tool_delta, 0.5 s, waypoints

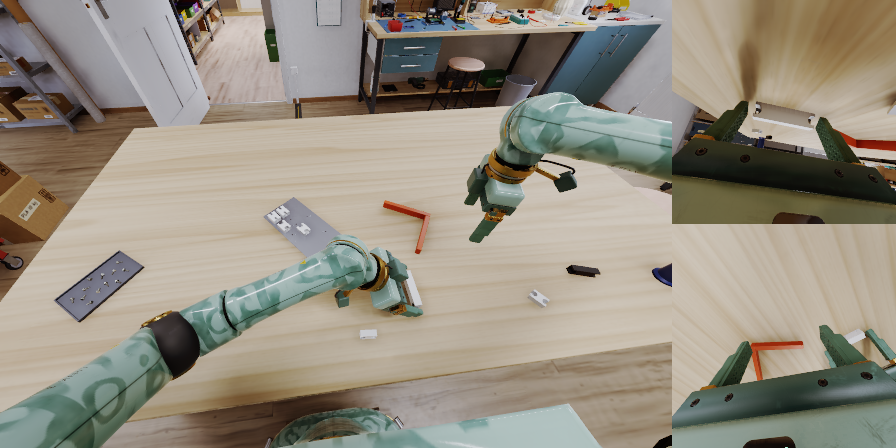R 293 389 332, 0 100 0, -23 0 -97, 95. L 159 502 223, 70 71 9, -13 0 99, 95. Base. Camera 520, 0 78 63, 100 0 0

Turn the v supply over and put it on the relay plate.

R500500500 L500500501500499500475 B500500500
